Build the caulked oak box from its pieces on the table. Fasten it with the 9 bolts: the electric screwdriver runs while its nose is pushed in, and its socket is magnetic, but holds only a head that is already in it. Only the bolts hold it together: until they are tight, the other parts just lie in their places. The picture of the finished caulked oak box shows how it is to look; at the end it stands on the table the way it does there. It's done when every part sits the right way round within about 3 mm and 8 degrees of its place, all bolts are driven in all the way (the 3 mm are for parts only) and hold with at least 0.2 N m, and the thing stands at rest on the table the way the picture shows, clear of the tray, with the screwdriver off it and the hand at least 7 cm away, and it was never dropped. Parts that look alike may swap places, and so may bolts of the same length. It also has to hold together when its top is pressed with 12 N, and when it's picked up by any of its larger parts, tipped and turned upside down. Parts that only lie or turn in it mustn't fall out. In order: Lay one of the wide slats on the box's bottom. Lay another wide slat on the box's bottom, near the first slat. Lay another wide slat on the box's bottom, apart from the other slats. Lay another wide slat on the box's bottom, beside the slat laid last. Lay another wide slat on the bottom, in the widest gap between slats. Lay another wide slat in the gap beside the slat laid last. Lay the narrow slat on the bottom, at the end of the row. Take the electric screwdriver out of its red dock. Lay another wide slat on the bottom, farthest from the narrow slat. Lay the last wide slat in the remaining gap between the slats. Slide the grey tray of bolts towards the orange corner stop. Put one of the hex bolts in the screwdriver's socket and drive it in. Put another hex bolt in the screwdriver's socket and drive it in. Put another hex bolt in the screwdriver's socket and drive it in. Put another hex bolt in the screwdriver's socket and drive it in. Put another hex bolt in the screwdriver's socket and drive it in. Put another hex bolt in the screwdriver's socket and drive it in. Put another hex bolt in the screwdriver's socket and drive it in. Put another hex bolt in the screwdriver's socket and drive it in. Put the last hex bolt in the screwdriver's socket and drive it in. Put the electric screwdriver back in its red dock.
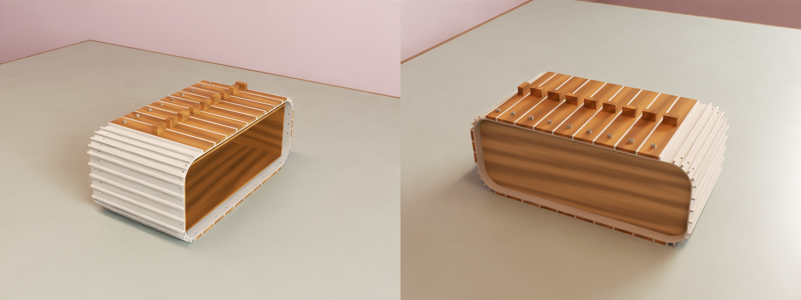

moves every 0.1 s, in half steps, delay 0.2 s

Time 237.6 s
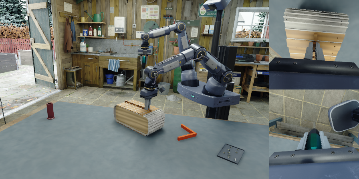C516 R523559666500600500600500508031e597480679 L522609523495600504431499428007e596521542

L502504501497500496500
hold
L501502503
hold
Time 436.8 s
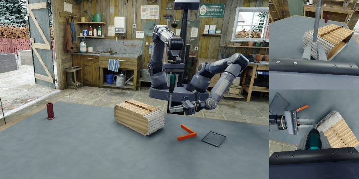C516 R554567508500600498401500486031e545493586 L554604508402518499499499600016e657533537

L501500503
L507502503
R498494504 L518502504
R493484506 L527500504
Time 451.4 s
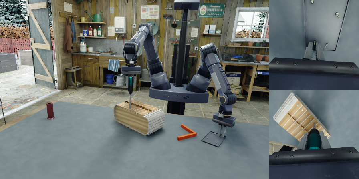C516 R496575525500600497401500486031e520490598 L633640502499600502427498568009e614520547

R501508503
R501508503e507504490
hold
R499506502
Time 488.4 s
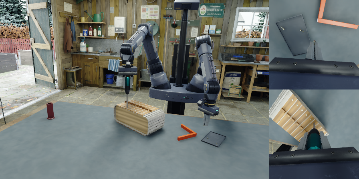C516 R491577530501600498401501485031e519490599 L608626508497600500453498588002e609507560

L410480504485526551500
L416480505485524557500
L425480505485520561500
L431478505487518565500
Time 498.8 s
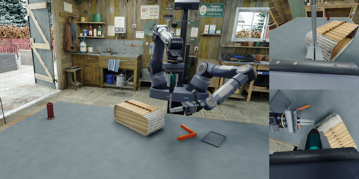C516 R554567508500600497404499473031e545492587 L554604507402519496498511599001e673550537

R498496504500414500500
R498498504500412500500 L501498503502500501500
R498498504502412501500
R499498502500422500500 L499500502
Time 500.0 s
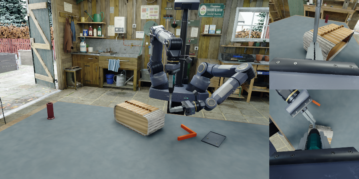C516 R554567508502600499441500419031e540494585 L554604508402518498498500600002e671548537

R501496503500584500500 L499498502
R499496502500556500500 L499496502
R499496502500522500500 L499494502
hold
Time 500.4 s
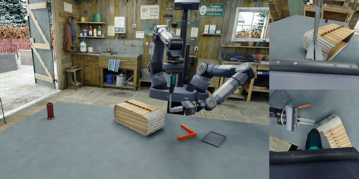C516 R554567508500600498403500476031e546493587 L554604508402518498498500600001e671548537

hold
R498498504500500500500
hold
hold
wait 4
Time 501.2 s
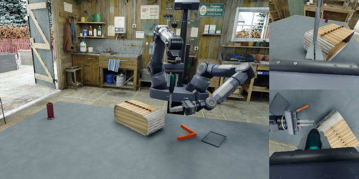C516 R554567508500600498401500485031e546493587 L554604508402518498498500600002e671548537

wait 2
L501498503500500500515
L501498503500500500508
hold
L499498502
hold
L504500502
L510502502
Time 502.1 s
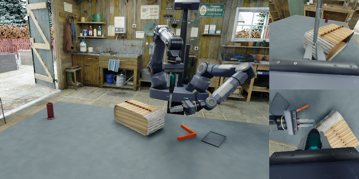C516 R554567508500600498401500485031e546493587 L554604508402518498498500600009e671547537

R497490505 L521502503
R492480507 L530500503
R473472516498500499500 L536502503500506491500
R447468528 L540508505499516479500
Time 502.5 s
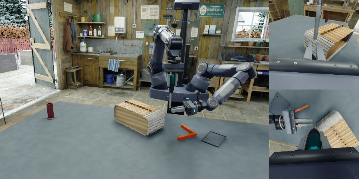C516 R553566508500600498401500485031e546493587 L557604508402518498498500600009e673547537

R421474541496500500500 L536510508498528466500
R410486546494500499500 L531514510495540454500
R405494548 L527516508490548447500
R401500547496500500500 L529516505483552446500
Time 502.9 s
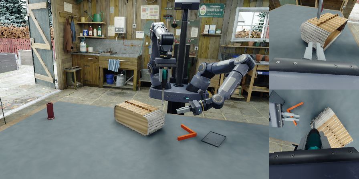C516 R541561514500600495401500485031e540488594 L566606509407536512513500599009e669535539

R402504545494500499500 L530516503480552449500
R405506548492500498500 L532516502478554452500
R410508546494500499500 L532516502475556460500
R408510546494502499500 L531516499471562462500
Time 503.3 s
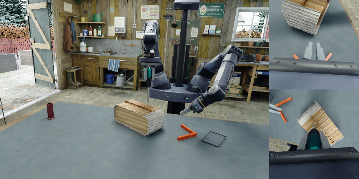C516 R520562524501600491401500485031e530484604 L572610510437569535548500588009e648522541

R410512542494500499500 L530514496470562470500
R410514542496500500500e477500520 L531512495469564477500
R418514539496500500500 L529512494469566481500
R431516534 L527510490471566486500
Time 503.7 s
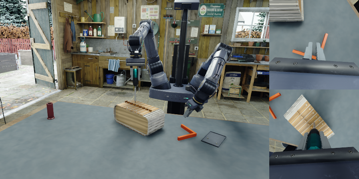C516 R500565533502599486401500485031e522483613 L579614509474589538581499558009e634519542

R451516526497500501500 L527508490473568492500
R473516516 L527508490474570494500
R490510507 L524508491477570498500
L522508490479570501500
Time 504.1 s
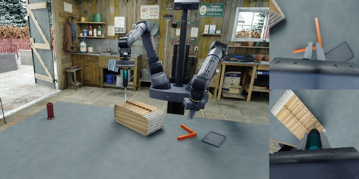C516 R486569539502599484401500485031e518483615 L585616506498597525599499512009e628517545

L522506490483572503500e520494500
L521506492487572505500
L521508492490574507500
L519510493493574506500
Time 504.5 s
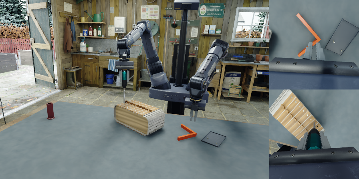C516 R485570539502599484401500485031e517484615 L589618504506599510591499460009e630514546

R503496504 L519510493493574506500
L518510495496574505500
L520508494497574505500
L520508496498572504500
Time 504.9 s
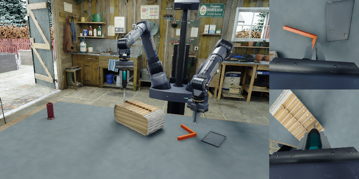C516 R486570539502599484401500485031e517484615 L593620502504600501557499418009e636514546

L520508494498574504500
L520508496499574502500
L520508494499574502500
L519510493502574501500
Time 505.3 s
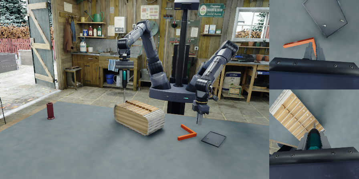C516 R486570539502599484401500485031e517484615 L597622501502600499505499400009e643516544

L520512494502574501500
L520512496499572502500
L521512497499574502500
L522512495500574500500
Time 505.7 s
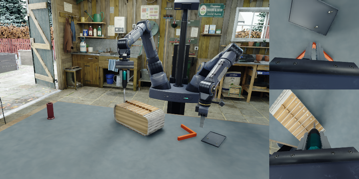C516 R486570539502599484401500485031e517484615 L601624500500600499453500412009e649520542

L523514493500574500500
L523516493500572500500e529528489
L522518495500566500500
L518516495500558500500
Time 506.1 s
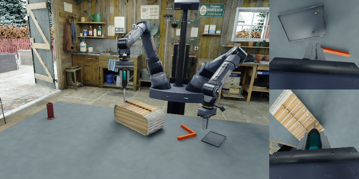C516 R486570539502599484401500485031e517484615 L606628498500600500414500450009e655524540

L512516497499540502500
L510516498497520501500
L506512501498508499500
hold
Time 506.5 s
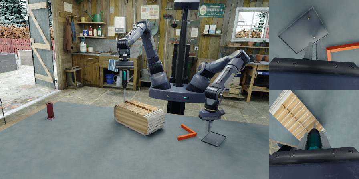C516 R486570539502599484401500485031e517483615 L609631497499600500401499484009e659529539

hold
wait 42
R499500502 L501502498
R499506502 L501508494
R499508502 L502514490
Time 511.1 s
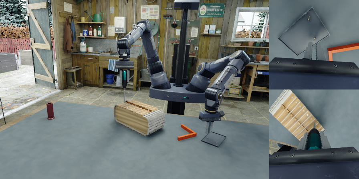C516 R486570539502599484401500485031e517483615 L610633497500600499401500486009e660530538

R499508502 L503516488
R501506503 L502516490
R501506503 L503518495
R501504503 L503518499
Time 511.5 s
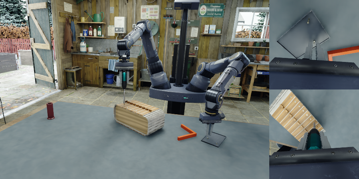C516 R485572539502599484401500485031e517484614 L610635495500600499401500486009e659532537

R501502503 L502514501
R501500503 L501510503
R501500503 L499506502
R502500505 L499504502499500502490
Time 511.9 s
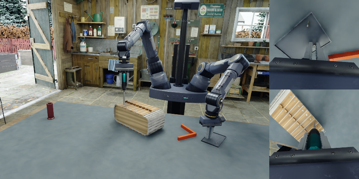C516 R485574539502599484401500485031e517484613 L610639494500600500401500486009e658535536

hold
R501498507 L501500503
hold
R500500504
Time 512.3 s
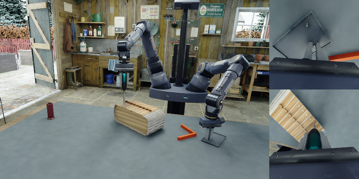C516 R485574540502599483401499485031e517484614 L610641494499600499401499486009e658536536

hold
R501498503 L503498499
R500498500 L508498497
L510498493
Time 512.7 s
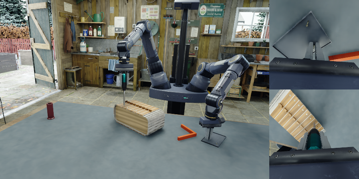C516 R485575540502599484401500485031e517484614 L610641494499600499401499486006e658536536

L511498492
L508498493500500500514
L505498498500500500505
L502498501
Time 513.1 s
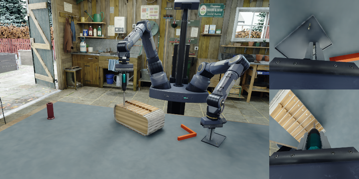C516 R485575540502599484401500485031e516484614 L612641492499600499401499486006e659536536

hold
hold
hold
hold
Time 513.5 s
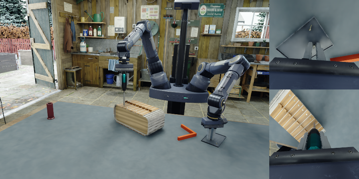C516 R485575540502599484401500485031e516484614 L612641492499600499401499486011e659537536

hold
L502494501
L500486500
L498476504500500500503
L497466512
L498468519
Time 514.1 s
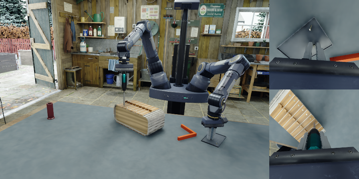C516 R485575540502599484401500485031e516484614 L612639492499600499401499486011e659536536

L499480517500500500496
L500492513
L501496507
hold
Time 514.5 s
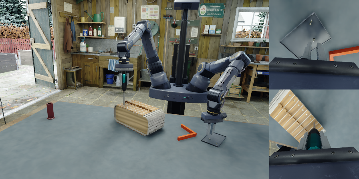C516 R485575540502599484401500485031e516484614 L612634494499600499401499486014e660531538

L501498503500500500505
hold
hold
hold
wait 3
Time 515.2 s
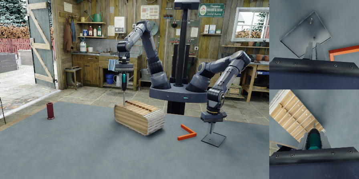C516 R485575540502599484401500485031e516484614 L612633495499600499401499486009e660530538

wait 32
L502504501
R502498496504500500500 L502512501
R502498492508500502500 L502520501
R501498487510500502500 L502524501
R501496487510502502500 L502522501500500500500
R503496488510500502500 L501514503
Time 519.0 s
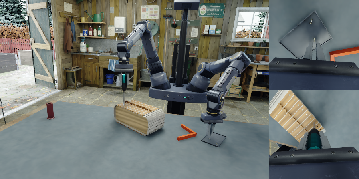C516 R485575539502599487401500485031e517485611 L612636495499600500401499486009e660532538

R502498490510500502500 L499510502
R502500492508500502500 L499506502
R502502496 L502504501
R500504500502500501500 L501502503
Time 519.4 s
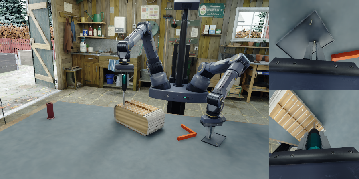C516 R486575536501600495401500486031e518487605 L612640495499600500401499486009e659534537

R500504500 L501502503500500500491
R500508500
R499508502
R499508502
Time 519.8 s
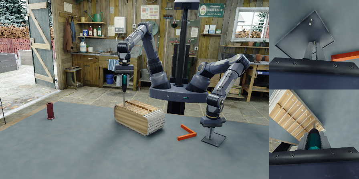C516 R486575535501600498401500486031e518488602 L612641495499600500401499486009e659535537

R501508503
hold
hold
hold
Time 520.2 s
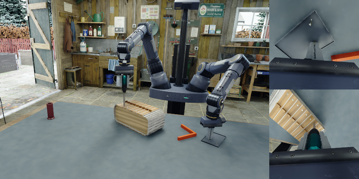C516 R486576535501600498401500486031e518488602 L612641495499600500401499486002e659535536

hold
hold
R501508503
hold
